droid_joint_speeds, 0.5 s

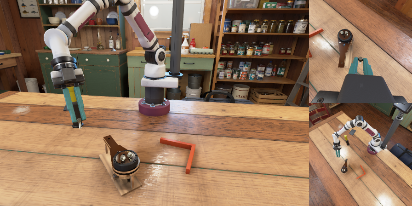R joints 36 34 94 27 61 -119, 450 -164 169, 42 36 -83, 63 -78 -2, 13. Camera 861 99 395, -92 -10 -38, -12 99 1

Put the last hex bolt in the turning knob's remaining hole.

[-0.26, 0.20, 0.13, 0.60, 0.07, -0.77, 0.99]
